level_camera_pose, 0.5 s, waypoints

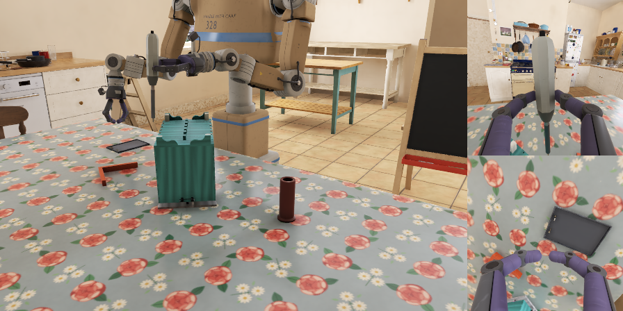R -467 382 1472, -5 98 -20, 46 20 87, 10, tips 0 -13 130, 0 13 130. L -216 118 1064, -80 1 -60, -60 -10 80, 23, tips 0 20 145, 0 -19 146. Base. Camera 494, 0 33 94, 100 1 0
R383595618495598480546520587010t500500500i500500500 L446530516420501440440490580023t500500500i500500500 B500500500

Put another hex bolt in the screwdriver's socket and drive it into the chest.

R375611623499600496589503545010 L447535514424503435435500576008t500474488i500539478
